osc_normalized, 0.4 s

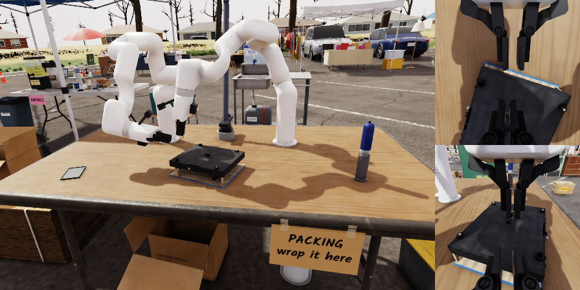R 419 -196 146, 0 98 -21, 100 0 0, 12. L 427 -118 189, 0 -20 -98, -100 0 0, 5. Camera 1441 247 524, -91 -19 -36, -19 98 -5

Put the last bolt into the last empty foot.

[-0.007, -0.429, 0.084, -0.312, 0.004, 0.002, 0.73, 0.268, -0.075, -0.226, -0.064, 0.016, -0.001, 1.00]
